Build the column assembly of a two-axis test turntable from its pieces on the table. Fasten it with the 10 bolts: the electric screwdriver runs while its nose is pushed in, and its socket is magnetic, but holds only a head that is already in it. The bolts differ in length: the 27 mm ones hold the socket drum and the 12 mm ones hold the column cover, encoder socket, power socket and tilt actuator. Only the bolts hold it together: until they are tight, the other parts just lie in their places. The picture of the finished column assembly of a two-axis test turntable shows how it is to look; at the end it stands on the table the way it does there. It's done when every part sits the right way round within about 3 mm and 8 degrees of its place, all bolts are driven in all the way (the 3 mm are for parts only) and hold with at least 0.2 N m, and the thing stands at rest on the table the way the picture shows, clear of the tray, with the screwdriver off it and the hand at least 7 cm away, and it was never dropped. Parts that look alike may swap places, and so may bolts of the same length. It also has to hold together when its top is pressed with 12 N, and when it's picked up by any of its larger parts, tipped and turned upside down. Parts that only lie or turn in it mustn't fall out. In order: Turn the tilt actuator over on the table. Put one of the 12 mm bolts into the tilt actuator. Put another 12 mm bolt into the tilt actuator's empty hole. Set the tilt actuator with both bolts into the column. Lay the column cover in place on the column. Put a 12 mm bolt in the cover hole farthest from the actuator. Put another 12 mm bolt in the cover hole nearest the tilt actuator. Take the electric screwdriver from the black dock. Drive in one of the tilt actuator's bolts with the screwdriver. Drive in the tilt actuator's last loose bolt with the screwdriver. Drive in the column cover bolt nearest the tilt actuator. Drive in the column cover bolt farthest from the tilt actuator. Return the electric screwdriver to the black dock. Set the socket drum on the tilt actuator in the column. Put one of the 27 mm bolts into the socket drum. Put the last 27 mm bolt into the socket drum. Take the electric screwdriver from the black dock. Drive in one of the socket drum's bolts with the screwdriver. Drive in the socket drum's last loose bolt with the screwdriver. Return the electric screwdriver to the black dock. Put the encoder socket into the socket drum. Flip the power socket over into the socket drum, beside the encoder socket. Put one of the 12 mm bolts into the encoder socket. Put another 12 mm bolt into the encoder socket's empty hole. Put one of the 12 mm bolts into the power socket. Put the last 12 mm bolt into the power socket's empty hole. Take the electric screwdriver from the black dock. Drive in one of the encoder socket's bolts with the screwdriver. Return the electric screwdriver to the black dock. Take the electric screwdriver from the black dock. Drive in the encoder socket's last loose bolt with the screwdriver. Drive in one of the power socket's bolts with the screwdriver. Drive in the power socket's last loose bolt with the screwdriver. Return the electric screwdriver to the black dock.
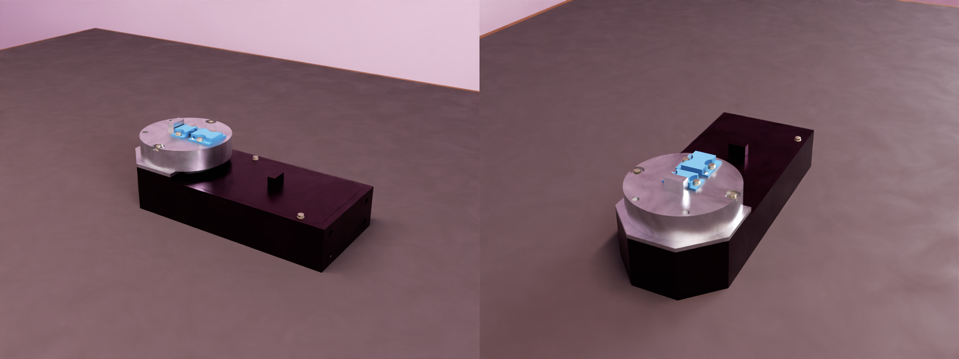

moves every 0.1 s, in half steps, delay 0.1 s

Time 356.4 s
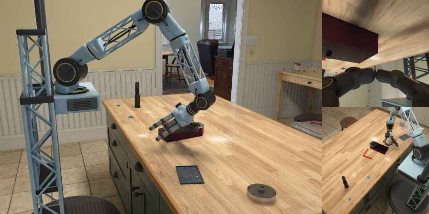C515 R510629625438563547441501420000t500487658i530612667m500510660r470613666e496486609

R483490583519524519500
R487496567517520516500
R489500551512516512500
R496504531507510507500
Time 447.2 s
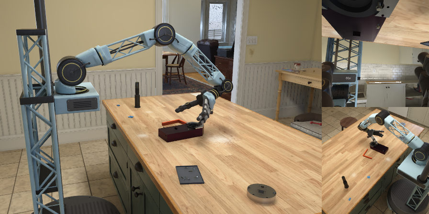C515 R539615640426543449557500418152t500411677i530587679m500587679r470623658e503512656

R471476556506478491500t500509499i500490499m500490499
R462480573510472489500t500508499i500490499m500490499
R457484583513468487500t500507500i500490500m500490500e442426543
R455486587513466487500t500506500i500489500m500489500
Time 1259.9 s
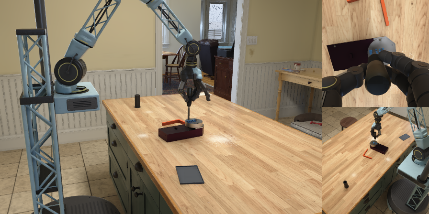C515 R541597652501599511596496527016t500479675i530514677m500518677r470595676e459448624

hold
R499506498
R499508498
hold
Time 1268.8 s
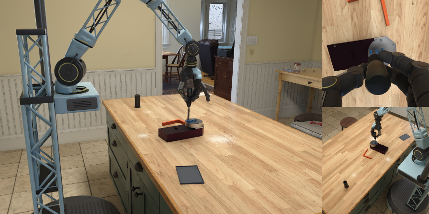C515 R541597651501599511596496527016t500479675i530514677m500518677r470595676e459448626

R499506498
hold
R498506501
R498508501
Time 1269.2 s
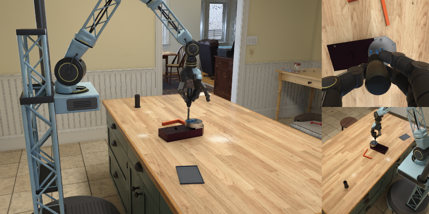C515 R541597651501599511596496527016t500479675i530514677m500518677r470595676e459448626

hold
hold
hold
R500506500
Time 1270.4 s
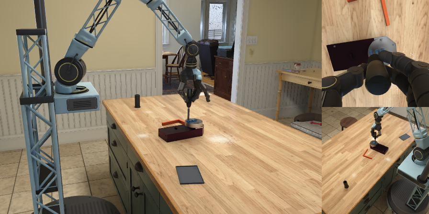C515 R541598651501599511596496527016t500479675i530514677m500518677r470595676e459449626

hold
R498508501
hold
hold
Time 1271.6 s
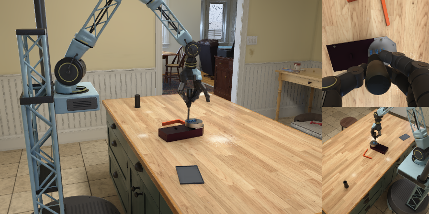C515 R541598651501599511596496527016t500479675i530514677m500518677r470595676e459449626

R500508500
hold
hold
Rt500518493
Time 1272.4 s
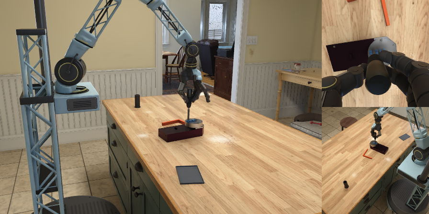C515 R541598651501599511596496527016t500479675i530514677m500518677r470595676e460449626

hold
R499508498
hold
hold
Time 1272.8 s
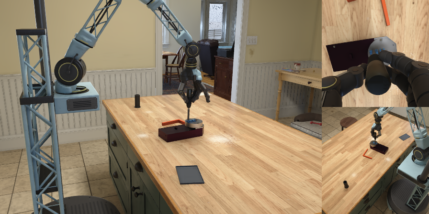C515 R541598651501599511596496527016t500479675i530514677m500518677r470595676e460449626

hold
hold
hold
hold
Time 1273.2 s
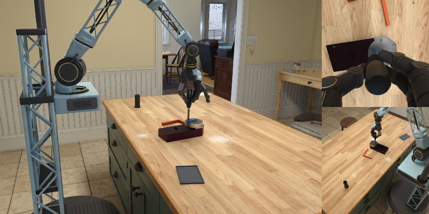C515 R541598651501599511596496527016t500479675i530514677m500518677r470595676e460449626

hold
hold
hold
R500508500
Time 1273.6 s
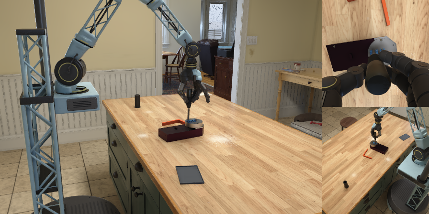C515 R541598651501599511596496527016t500479675i530514677m500518677r470595676e460449626

hold
R500506500
hold
hold
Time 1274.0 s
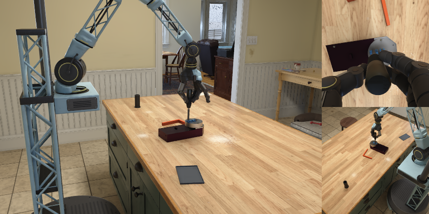C515 R541599651501599511596496527016t500479675i530514677m500518677r470595676e460449626

hold
hold
R500508500
hold
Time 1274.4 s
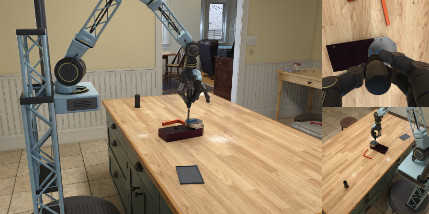C515 R541599651501599511596496527016t500479675i530514677m500518677r470595676e460449626

hold
hold
hold
hold
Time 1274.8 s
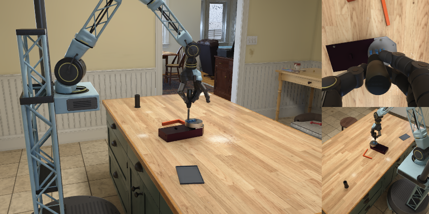C515 R541599651501599511596496527016t500479675i530514677m500518677r470595676e460449626

hold
R498502501
R498496501
R500488500
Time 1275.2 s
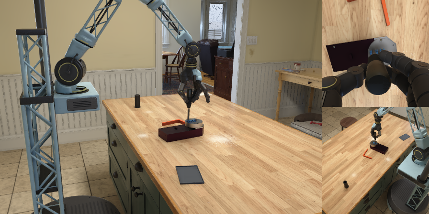C515 R541598651501599511596496527016t500479675i530514677m500518677r470595676e460449626

R500484500
R500480500i500486494
R499482498
hold
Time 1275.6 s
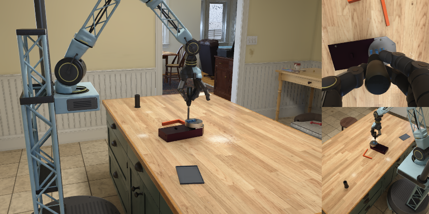C515 R541595651501599511596496527016t500479675i530514678m500518677r470595676e458448626

hold
R500498500
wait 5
R500498500
hold
hold
hold
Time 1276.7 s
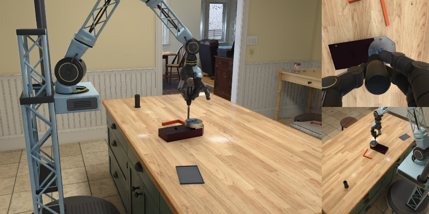C515 R541595651501599510596496527016t500479675i530514678m500518677r470595676e458448626

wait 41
R502496499
R510494496
R521490492
R535490488
R538490486499500498500
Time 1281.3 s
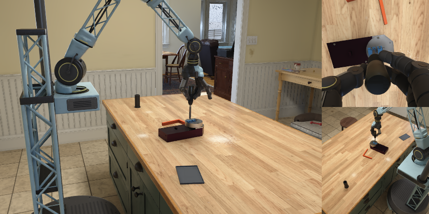C515 R544593650501599510596497527016t500479675i530514678m500518677r470595676e458448625

R535494488
R524494492
R511498495
R504498500
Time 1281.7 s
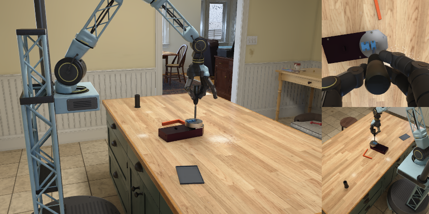C515 R551592648501600510596496527016t500479675i530514678m500518677r470595676e462450625

hold
R500498500
hold
hold
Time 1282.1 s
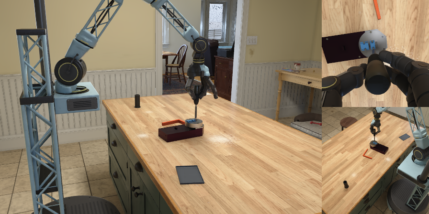C515 R551593648502599510596496527016t500479675i530514678m500518677r470595676e462450625

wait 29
R498500501
R498504504
R496510505
R496512505
R498512504
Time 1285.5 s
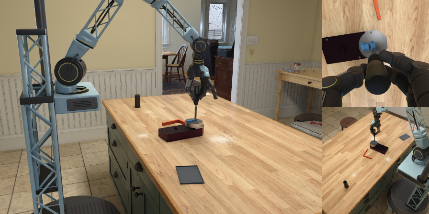C515 R550594649502599510596496527016t500479675i530514678m500518677r470595676e462451625

R499510503
hold
hold
hold
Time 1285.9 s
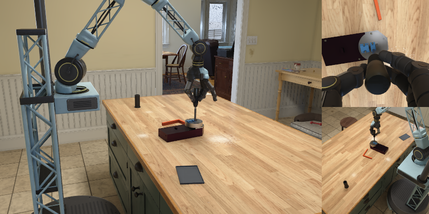C515 R550596649501600510596496527016t500479675i530514678m500518677r470595676e463452626

hold
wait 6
R499500498
Rm500485494
hold
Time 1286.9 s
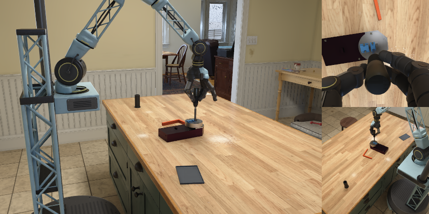C515 R550596649502599510596496527016t500479675i530514678m500518677r470595676e463451625

R497498499
hold
hold
hold
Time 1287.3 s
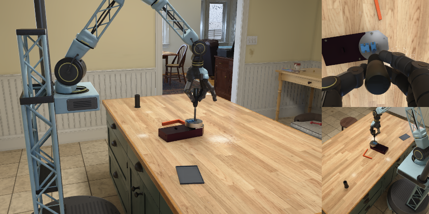C515 R550596649502599510596496527016t500479675i530514678m500518677r470595676e463451625

hold
R500498500
hold
hold
hold
hold
R503498501
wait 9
R500502500
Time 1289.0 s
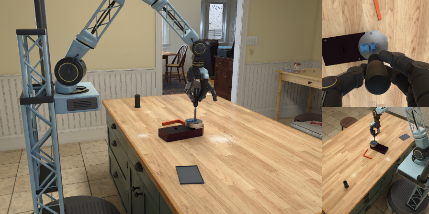C515 R550596649502599510596496527016t500479675i530514678m500518677r470595676e464452625

R500506500
R499508498
R497508499
hold
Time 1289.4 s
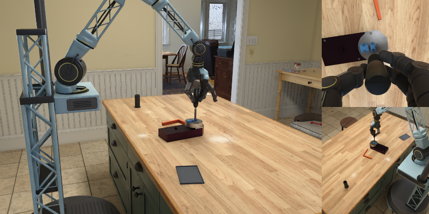C515 R550597649502599510596496527016t500479675i530514677m500518677r470595676e464452625

hold
R500506500
hold
R500508500
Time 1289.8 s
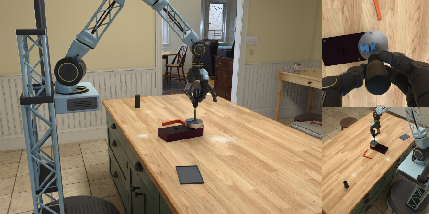C515 R550598649502599510596496527016t500479675i530514677m500518677r470595676e464452625

hold
hold
R498508501
hold
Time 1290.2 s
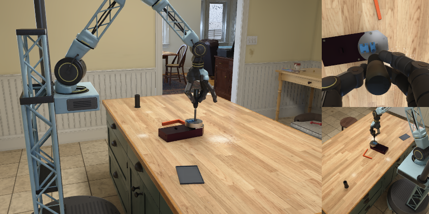C515 R550598649502599510596496527016t500479675i530514677m500518677r470595676e465452625

hold
hold
R499506498
R499508498
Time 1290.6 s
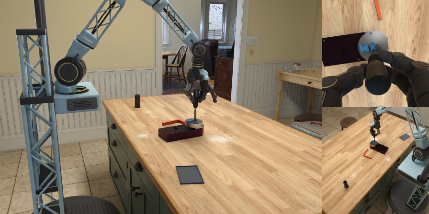C515 R550598649502599510596496527016t500479675i530514677m500518677r470595676e465452625

hold
R498508501
hold
hold
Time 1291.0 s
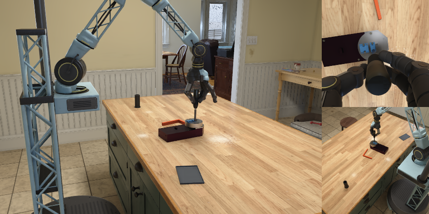C515 R550598649502599510596496527016t500479675i530514677m500518677r470595676e465452625

hold
hold
hold
hold
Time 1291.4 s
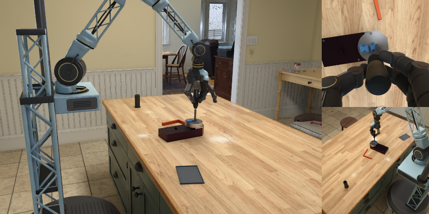C515 R550598649502599510596496527016t500479675i530514677m500518677r470595676e465452625

hold
hold
hold
hold
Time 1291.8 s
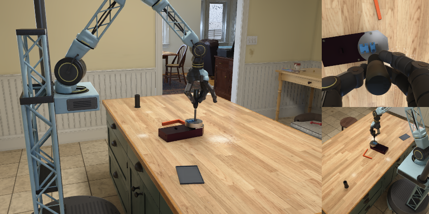C515 R550598649502599510596496527016t500479675i530514677m500518677r470595676e465452625

R497504499
R497498499
R497490499
R500486500
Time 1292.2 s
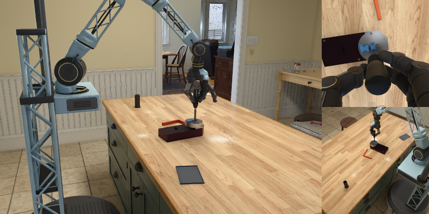C515 R550598649502599510596496527016t500479675i530514677m500518677r470595676e464452625

R500480500
R500480500
R500486500
hold
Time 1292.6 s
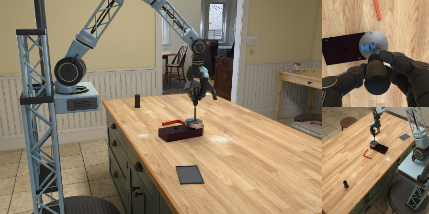C515 R550595649502599510596496527016t500479675i530514677m500518677r470595676e463451625

hold
hold
hold
Rt500519492
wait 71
R498498501m500486495
R495494508
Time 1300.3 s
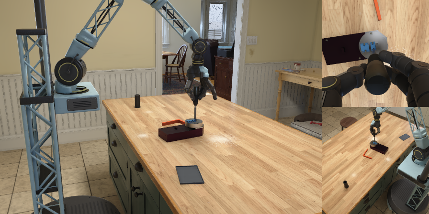C515 R550594649502599510596496527016t500479675i530514677m500518677r470595676e462451625

R491490515500498500500
R481488530500494500500
R472488546500492500500
R460488565500488500500
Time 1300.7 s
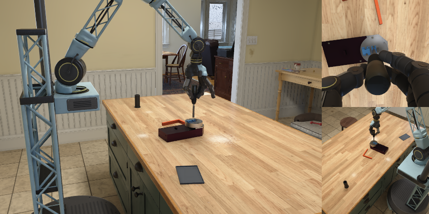C515 R547593654501599510596496529016t500479675i530514677m500518677r470595676e461450626

R452488579498486501500
R448492586498484501500
R444496589501484502500
R443496587501486502500
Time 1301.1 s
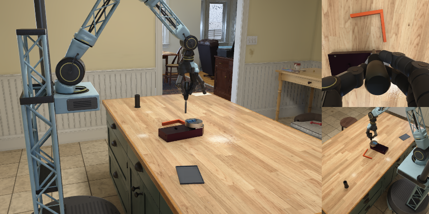C515 R537591670500600509592496539016t500479675i530514677m500518677r470595676e456447632

R445494586500486500500
R446496587500484500500
R447498589501484502500
R446500587501484502500
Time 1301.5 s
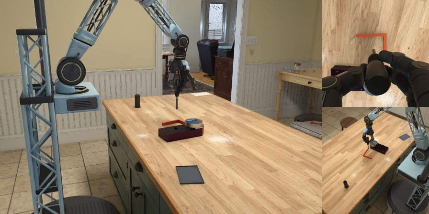C515 R526591689499600509587496549016t500479675i530514677m500518677r470595676e451446638

R448498586500484500500
R448494586502484499500
R447494589503484501500
R448496586501486502500
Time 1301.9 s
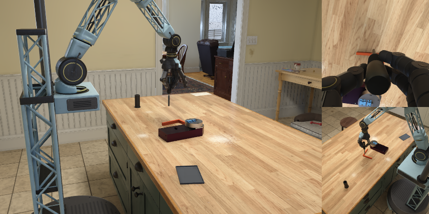C515 R514590707498600509581496559016t500479675i530514677m500518677r470595676e448446645

R446498587500484500500
R444496589500484500500
R443496587500484500500
R445494586501486502500
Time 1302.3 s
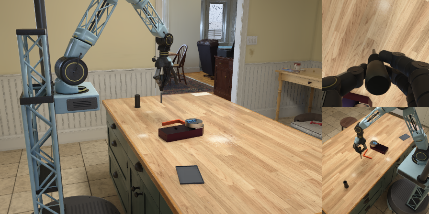C515 R503590726497600508574497568016t500479675i530514677m500518677r470595676e446447653

R445492586503484501500
R445494586502484499500
R447498589500486500500
R445500590500486500500
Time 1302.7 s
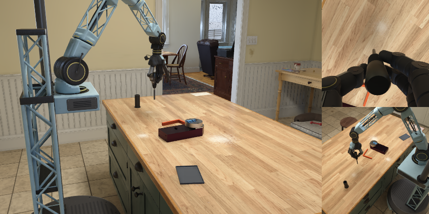C515 R491589744496600508566496575016t500479675i530514677m500518677r470595676e444449661

R444496589501484502500
R446494587503484501500
R449494588502484499500
R446498587500484500500
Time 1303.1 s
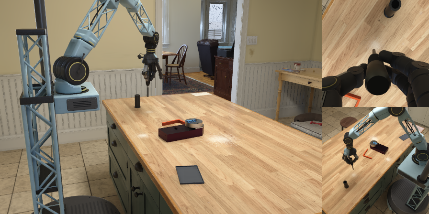C515 R480589763495600508557497582016t500479675i530514677m500518677r470595676e443453671

R443498587500484500500
R444498584500484500500
R447496585502486499500
R451496577503488501500
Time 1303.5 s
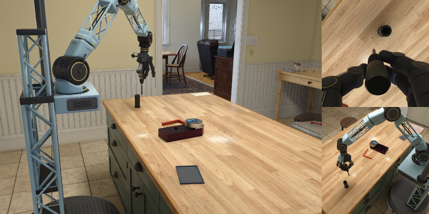C515 R468589781494600506547497588016t500479675i530514677m500518677r470595676e441459682

R458496566503488501500
R471496548502490499500
R479498531500494500500
R491498515
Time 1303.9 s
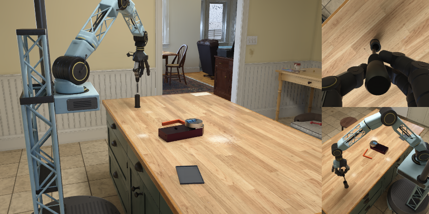C515 R460588794494600506540497592016t500479675i530514677m500518677r470595676e439464690

R498498504
hold
hold
R500498500
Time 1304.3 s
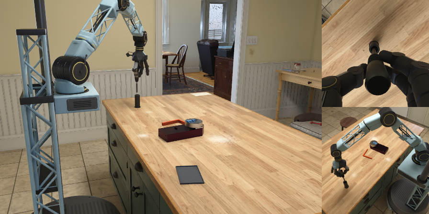C515 R459588795494600506539497592016t500479675i530514677m500518677r470595676e439465692

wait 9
R500500500
R500506500
R500516500
R500528500502500499500
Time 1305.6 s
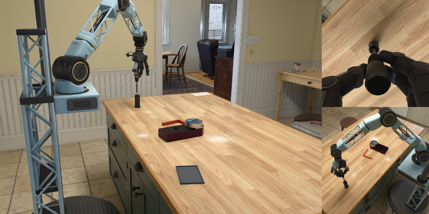C515 R460589796494600506539497592016t500479675i530514677m500518677r470595676e439466692

R500538500
R500550500
R502558499
R502562499
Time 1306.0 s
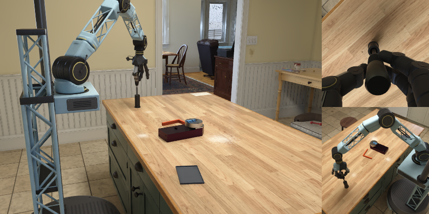C515 R460597796494600507539496592016t500479675i530514677m500518677r470595676e441468695

R501558497
R499550498
R498540501
R498526501
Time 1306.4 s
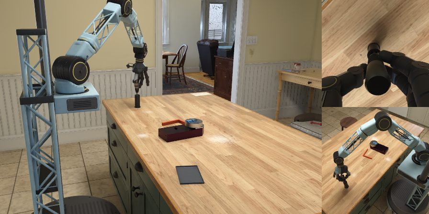C515 R460610796494600506539496592016t500479675i530514677m500518677r470595676e443474699

R500516500
R502506499
hold
hold
